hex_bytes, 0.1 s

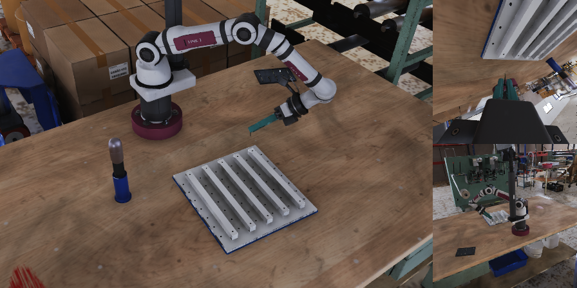R 141 876 1095, -77 64 7, -46 -48 -74, 6. Camera 968, 2 65 76, 100 -3 0

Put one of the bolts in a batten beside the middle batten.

8188C086D870762787FF7
